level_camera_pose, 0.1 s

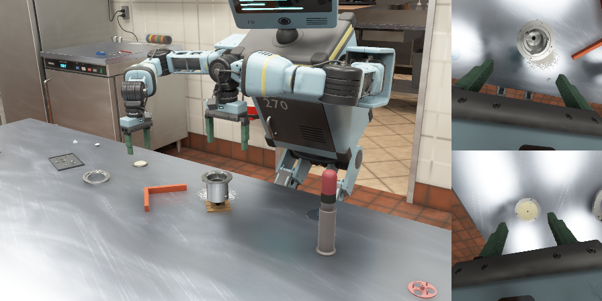R -329 565 1605, 0 100 0, -63 0 -78, 70. L -9 438 1272, 0 100 1, -79 -1 61, 110. Base. Camera 630, -1 34 94, 100 3 0
R418641651500600500437500422070 L498609568500600501421499561110 B500500500

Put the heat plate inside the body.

R418645651500600499429499430070
